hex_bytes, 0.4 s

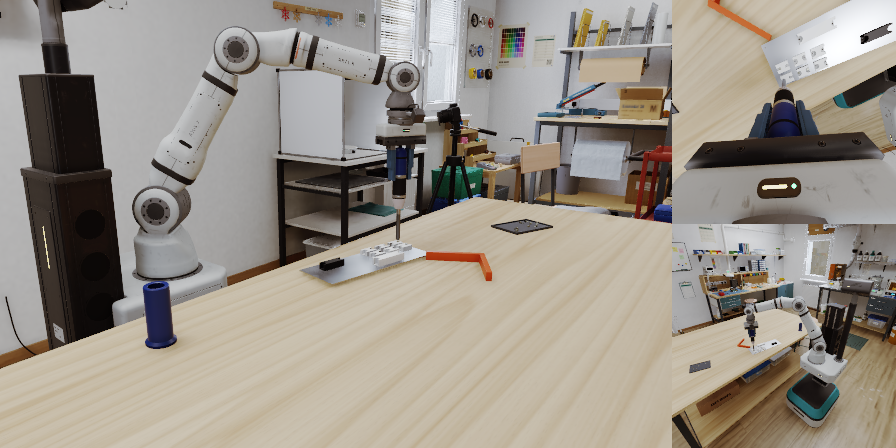R 152 200 1229, 0 100 1, -92 1 -39, 33. Base. Camera 1147, 0 25 97, 100 0 0

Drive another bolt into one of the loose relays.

7FA7FB826800800800FFF800800800
